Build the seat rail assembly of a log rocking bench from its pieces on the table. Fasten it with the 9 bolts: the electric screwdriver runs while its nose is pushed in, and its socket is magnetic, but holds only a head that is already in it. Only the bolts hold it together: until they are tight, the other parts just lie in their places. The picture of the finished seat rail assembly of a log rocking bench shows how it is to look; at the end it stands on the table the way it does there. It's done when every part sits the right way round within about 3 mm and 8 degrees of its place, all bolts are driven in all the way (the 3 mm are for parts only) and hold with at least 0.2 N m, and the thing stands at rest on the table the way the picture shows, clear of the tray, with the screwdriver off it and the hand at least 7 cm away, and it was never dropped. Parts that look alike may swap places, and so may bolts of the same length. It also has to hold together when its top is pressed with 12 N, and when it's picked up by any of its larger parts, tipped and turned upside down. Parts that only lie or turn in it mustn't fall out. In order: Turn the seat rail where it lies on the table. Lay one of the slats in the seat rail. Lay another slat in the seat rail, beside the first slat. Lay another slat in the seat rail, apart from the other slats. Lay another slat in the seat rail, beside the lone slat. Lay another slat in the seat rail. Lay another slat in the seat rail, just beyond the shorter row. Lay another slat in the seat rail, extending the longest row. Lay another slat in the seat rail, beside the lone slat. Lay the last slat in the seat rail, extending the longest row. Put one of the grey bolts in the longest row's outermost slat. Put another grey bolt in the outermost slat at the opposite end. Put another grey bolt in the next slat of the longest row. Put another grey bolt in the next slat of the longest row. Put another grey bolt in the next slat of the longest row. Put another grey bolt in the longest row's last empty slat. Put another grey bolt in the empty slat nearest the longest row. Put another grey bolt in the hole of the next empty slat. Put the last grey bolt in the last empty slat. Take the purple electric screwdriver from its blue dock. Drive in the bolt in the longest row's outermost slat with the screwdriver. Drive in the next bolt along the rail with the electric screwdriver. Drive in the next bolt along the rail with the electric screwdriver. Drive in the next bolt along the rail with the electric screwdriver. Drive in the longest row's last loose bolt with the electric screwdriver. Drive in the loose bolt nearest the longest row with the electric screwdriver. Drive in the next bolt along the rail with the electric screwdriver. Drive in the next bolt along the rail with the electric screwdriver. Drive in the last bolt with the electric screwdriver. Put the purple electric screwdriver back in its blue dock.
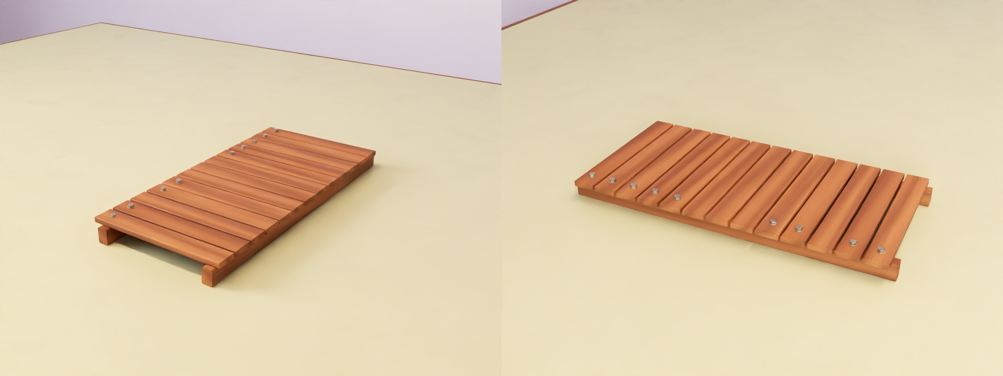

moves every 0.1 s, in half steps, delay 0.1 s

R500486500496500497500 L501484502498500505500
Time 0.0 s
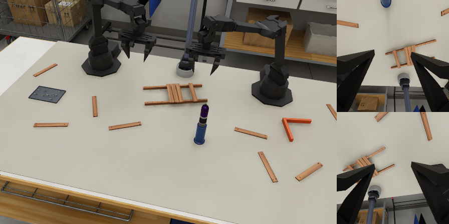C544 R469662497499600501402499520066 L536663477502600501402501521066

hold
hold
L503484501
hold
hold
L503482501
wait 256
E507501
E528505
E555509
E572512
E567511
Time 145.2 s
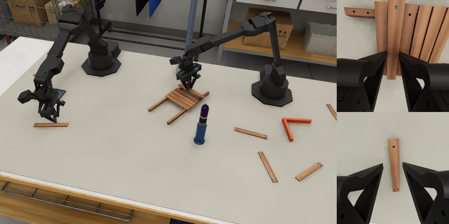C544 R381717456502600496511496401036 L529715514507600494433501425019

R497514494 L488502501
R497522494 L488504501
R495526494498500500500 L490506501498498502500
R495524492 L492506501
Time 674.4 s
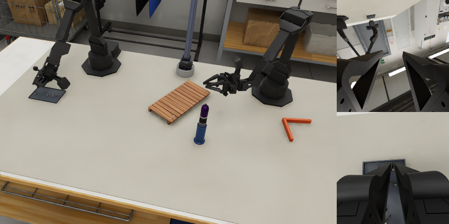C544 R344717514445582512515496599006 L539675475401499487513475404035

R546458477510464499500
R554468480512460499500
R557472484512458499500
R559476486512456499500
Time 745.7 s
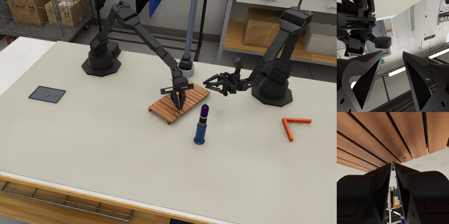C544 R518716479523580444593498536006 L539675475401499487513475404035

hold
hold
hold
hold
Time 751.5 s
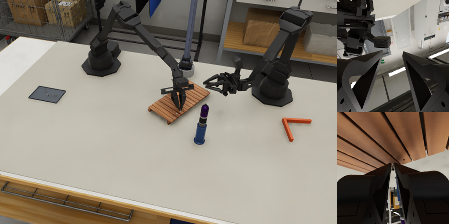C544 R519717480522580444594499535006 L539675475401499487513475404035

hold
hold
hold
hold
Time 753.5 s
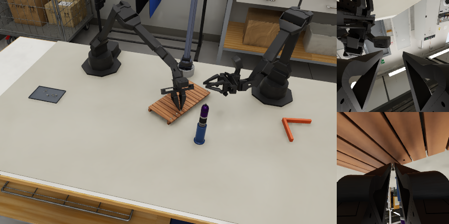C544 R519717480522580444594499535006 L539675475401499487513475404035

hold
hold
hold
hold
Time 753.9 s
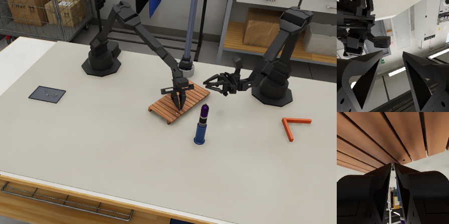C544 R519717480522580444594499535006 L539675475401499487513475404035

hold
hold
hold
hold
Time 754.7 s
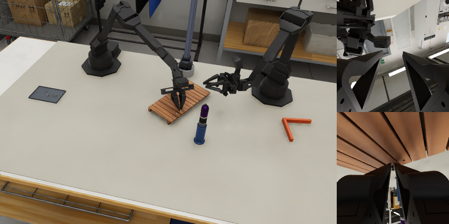C544 R519717480522580444594499535006 L539675475401499487513475404035

hold
hold
hold
hold
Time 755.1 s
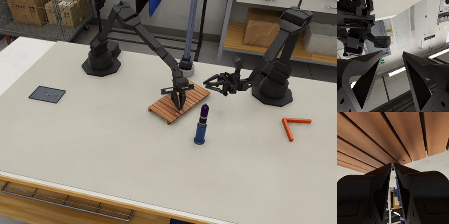C544 R519717480522580444594499535006 L539675475401499487513475404035

hold
hold
hold
hold
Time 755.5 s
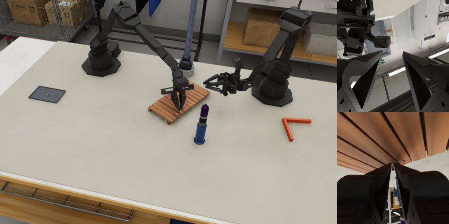C544 R519717480522580444594499535006 L539675475401499487513475404035

hold
hold
hold
R504492500
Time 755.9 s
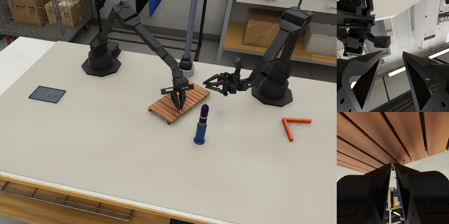C544 R519717480522580444594499535006 L539675475401499487513475404035

hold
hold
R504494500
hold
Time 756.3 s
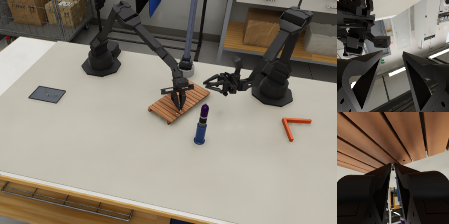C544 R519717480522580444594499535006 L539675475401499487513475404035

hold
hold
hold
hold
hold
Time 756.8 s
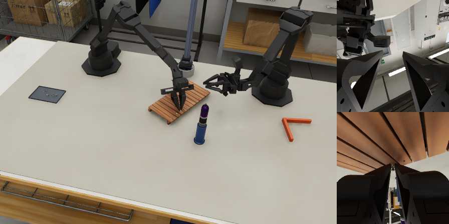C544 R518718480522580444594499535006 L539675475401499487513475404035

hold
hold
hold
hold
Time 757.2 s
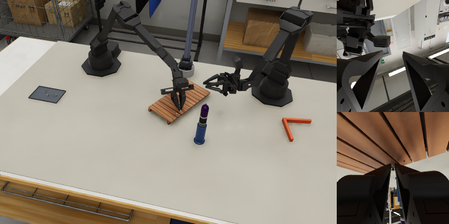C544 R518718480522580444594499535006 L539675475401499487513475404035

hold
hold
hold
hold
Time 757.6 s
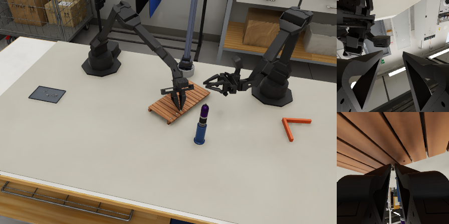C544 R519718480522580444594499535006 L539675475401499487513475404035

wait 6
R504490500
hold
hold
hold
hold
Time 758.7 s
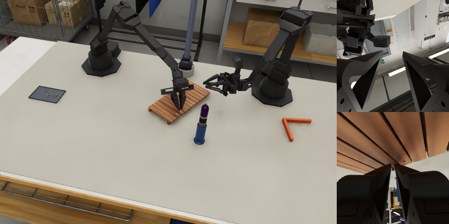C544 R519718480522580444594499535006 L539675475401499487513475404035

hold
hold
hold
hold
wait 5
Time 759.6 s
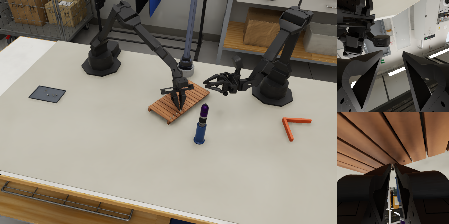C544 R519718480522580444593499535006 L539675475401499487513475404035

hold
hold
hold
hold
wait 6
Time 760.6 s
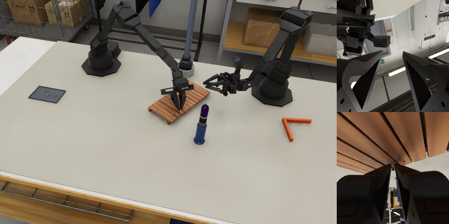C544 R519718480522580444593499535006 L539675475401499487513475404035

hold
hold
hold
hold
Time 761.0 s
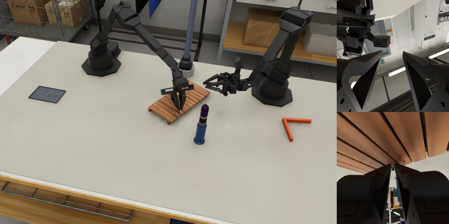C544 R519718480522580444593499535006 L539675475401499487513475404035

hold
hold
hold
hold
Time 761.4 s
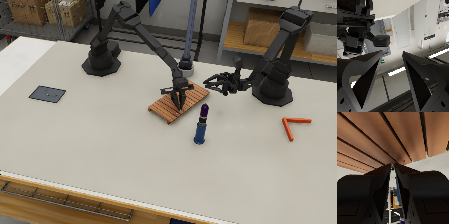C544 R519718480522580444593499535006 L539675475401499487513475404035

hold
hold
hold
hold
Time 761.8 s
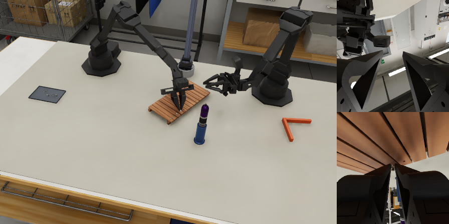C544 R519718480522580444593499535006 L539675475401499487513475404035

hold
hold
hold
hold
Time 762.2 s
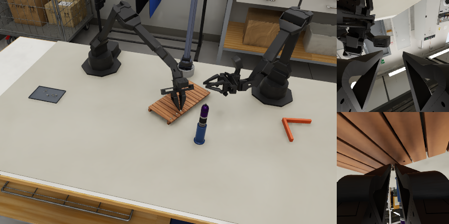C544 R519718480522580444593499536006 L539675475401499487513475404035

hold
hold
hold
hold
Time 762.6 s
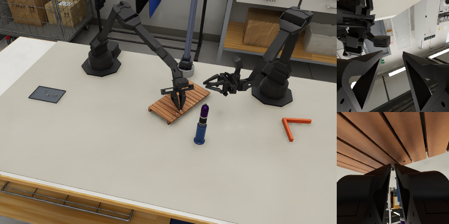C544 R519718480522580444593499536006 L539675475401499487513475404035

hold
hold
hold
hold
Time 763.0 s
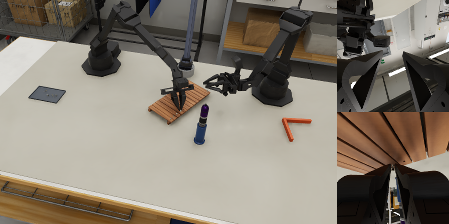C544 R519718480522580444593499536006 L539675475401499487513475404035

hold
hold
hold
hold
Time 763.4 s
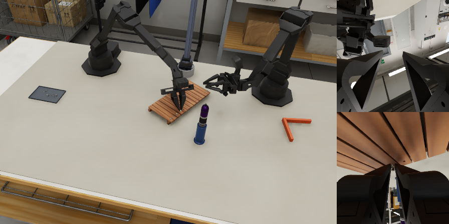C544 R519718480522580444593499536006 L539675475401499487513475404035

hold
hold
hold
hold
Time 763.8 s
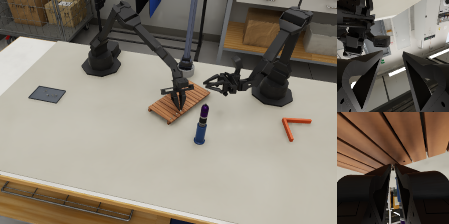C544 R519718480522580444593499536006 L539675475401499487513475404035

hold
hold
hold
hold
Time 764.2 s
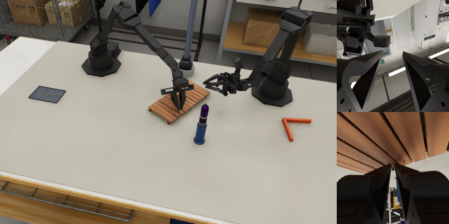C544 R519718480522580444593499536006 L539675475401499487513475404035

hold
hold
hold
hold
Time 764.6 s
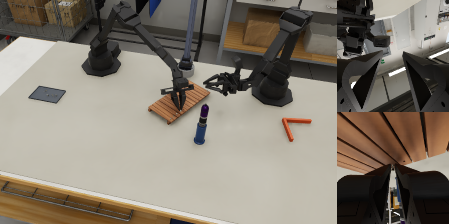C544 R519718480522580444593499536006 L539675475401499487513475404035

hold
hold
hold
hold
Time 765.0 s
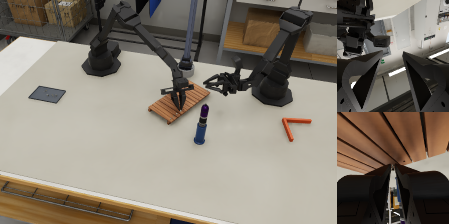C544 R519718480522580444593499536006 L539675475401499487513475404035

hold
hold
hold
hold
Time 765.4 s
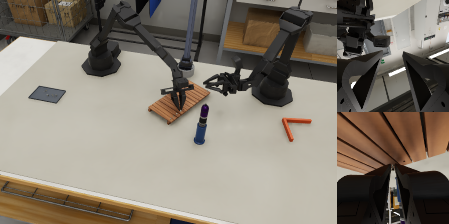C544 R519718480522580444593499536006 L539675475401499487513475404035

hold
hold
R504484500
R506480499498500496514
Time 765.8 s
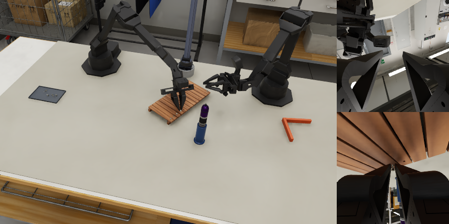C544 R519718480522580444593499536006 L539675475401499487513475404035

R506480499498500496507
hold
hold
R504476496
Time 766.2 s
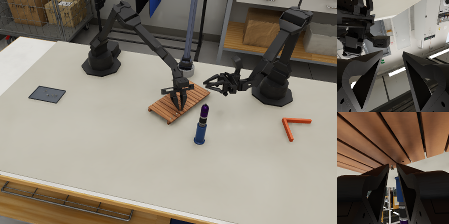C544 R519718480522580444593499536013 L539675475401499487513475404035

R505460493497500494500
R507442491495500492500
R505428489495502490500
R501416490495506488500
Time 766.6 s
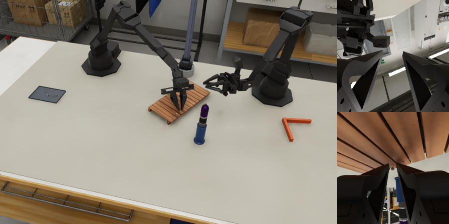C544 R519717480522581445593499536013 L539675475401499487513475404035

R487412491497510486500
R471416495500516484500
R448426499506522479500
R430434501509528475500
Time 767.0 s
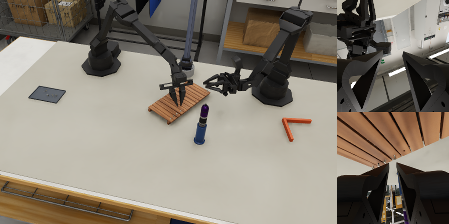C544 R515710481522581445595494530013 L539675475401499487513475404035

R416440503511534473500
R408444506511536469503
R405450510511538469500
R405456512513538469496
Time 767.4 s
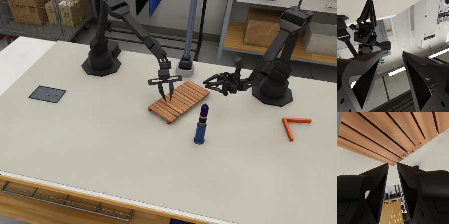C544 R500706482522582448598480509016 L539675475401499487513475404035

R405460514513538470500
R405462514513538470500
R405462512513540469500
R405464512511540469500
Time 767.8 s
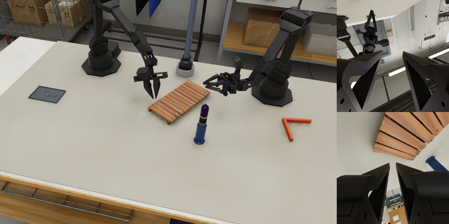C544 R484704485522584451593467486011 L539675475401499487513475404035

R403466510511540469500
R403466510511538471500
R401468510511538471500
R401472512511540471500
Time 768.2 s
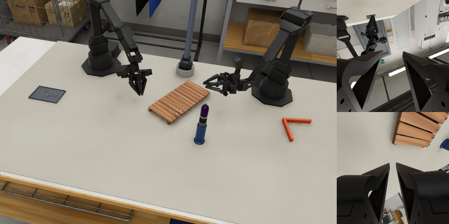C544 R468701487524585453583457463011 L539675475401499487513475404035

R403478512513540470500
R403484512513540472500
R402484508513542472500
R400484508513542472500
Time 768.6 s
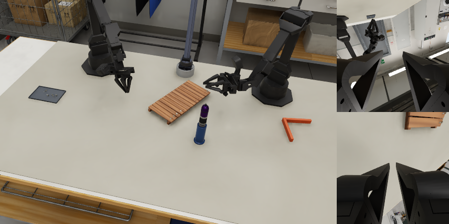C544 R452701489525586456566451443011 L539675475401499487513475404035

R401484510513542472500
R399486511511542473500
R399488515511542473500
R399492517513542472500
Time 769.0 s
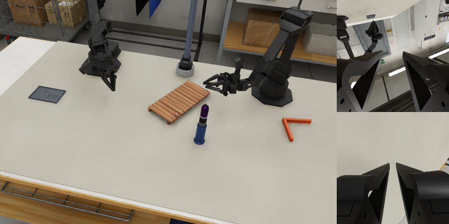C544 R435700491527586457544449426011 L539675475401499487513475404035

R401494518513540472500
R403498516513540472500
R405504516513540472500
R405506514515542472500
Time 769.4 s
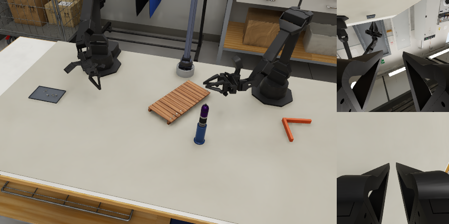C544 R418702494530586459519452414011 L539675475401499487513475404035

R402506508513540472500
R402506506513540474500
R400504504511540475500
R398504505511540475500
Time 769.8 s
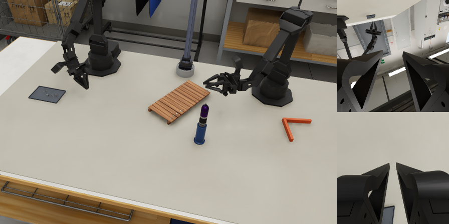C544 R403704496533585459493459409011 L539675475401499487513475404035

R396508509511540475500
R395510511511540473500
R397510513511540473500
R397510513511540475500
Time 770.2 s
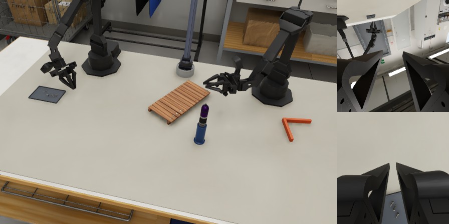C544 R386707499536584459467470410011 L539675475401499487513475404035

R397512511511540475500
R397514511511538475500
R401518510512536477500
R407520512510534479500
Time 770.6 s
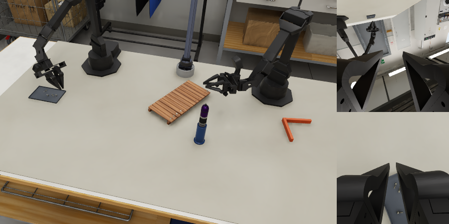C544 R370711502539581457445483418011 L539675475401499487513475404035

R423524510508528483500
R441528510505520489500
R464526506503512494500
R482522504
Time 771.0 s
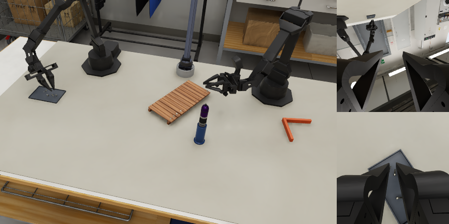C544 R361716504540580456434493426011 L539675475401499487513475404035

R490512499
hold
hold
hold
